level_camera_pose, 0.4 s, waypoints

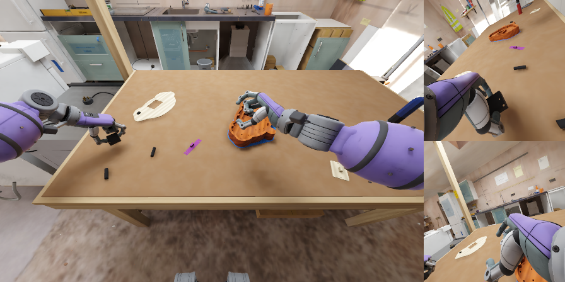R 78 290 363, -85 49 21, 7 -29 95, 36, tips 15 12 111, 15 82 113, 6 44 74, -10 40 66. L -392 440 378, 2 100 -5, -79 -1 -62, 22, tips 17 -21 107, 17 -72 108, 6 -45 63, -10 -43 56. Base. Head 0 50. Camera 1244, 0 76 64, 100 0 0
R519572341415549521507471595036t500500500i500500500m500500500r500500500 L402610345502600495421499438022t500500500i500500500m500500500r500500500 B500500500 E500500

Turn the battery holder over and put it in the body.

R520572341415549521507471595036i500499500 L421604345522588459434483427007t500495498i501505499m500500501
